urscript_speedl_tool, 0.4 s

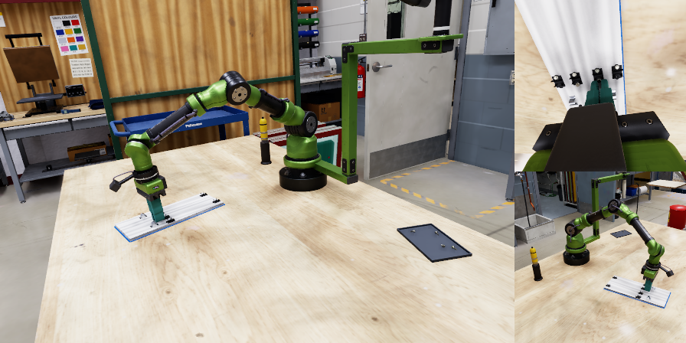R -332 449 943, 6 100 5, 64 0 -77, 6. Camera 473, -3 33 94, 100 8 0

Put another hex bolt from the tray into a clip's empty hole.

speedl(in_tool([0.001, 0.000, -0.001, 0.00, 0.01, 0.00]), a=5)
rq_move(198)
